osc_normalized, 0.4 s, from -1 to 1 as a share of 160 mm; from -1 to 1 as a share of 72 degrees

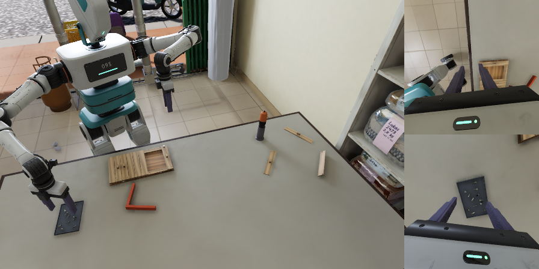R 506 -455 821, 0 0 -100, 76 65 0, 90. L 400 171 993, 1 0 -100, 95 -31 0, 43. Base. Camera 1353 -382 1761, -58 47 -66, 64 77 -2

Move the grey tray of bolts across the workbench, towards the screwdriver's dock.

[-0.163, -0.036, -0.087, -0.001, 0.000, -0.473, 0.41, 0.000, 0.000, 0.000, 0.000, 0.000, 0.000, 0.32, 0.000, 0.000, 0.000]
